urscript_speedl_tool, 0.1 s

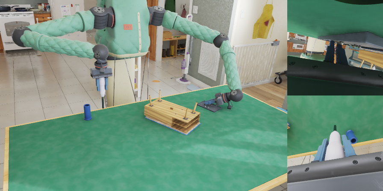R -223 535 1256, 0 100 0, -89 0 -45, 35. L 471 749 1539, -79 47 40, -45 0 -89, 6. Base. Camera 766, 1 42 91, 100 -2 0

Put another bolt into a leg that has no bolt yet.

speedl(in_tool([0.000, 0.000, 0.000, 0.00, 0.00, 0.00]), a=5) # right
rq_move(254) # right
speedl(in_tool([0.004, 0.002, -0.001, 0.00, 0.00, 0.00]), a=5) # left
rq_move(255) # left
set_base([0.000, 0.000, 0.00])
